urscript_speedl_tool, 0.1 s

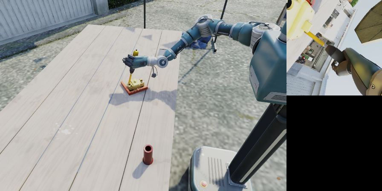R -115 600 954, -84 -6 53, -53 -11 -84, 0, tips 12 46 121, 17 53 124, 6 40 73, -10 40 71, -24 38 68. Base. Camera 1538, 0 69 73, 100 1 0

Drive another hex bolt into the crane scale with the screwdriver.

speedl(in_tool([-0.003, -0.008, -0.006, -0.02, -0.04, 0.07]), a=5)
rq_move(254)
set_thumb([0.000, 0.000, 0.000])
set_index([0.000, 0.000, 0.000])
set_middle([0.000, 0.000, 0.000])
set_ring([0.000, 0.000, 0.000])
set_little([0.000, 0.000, 0.000])
set_base([0.000, 0.000, 0.00])
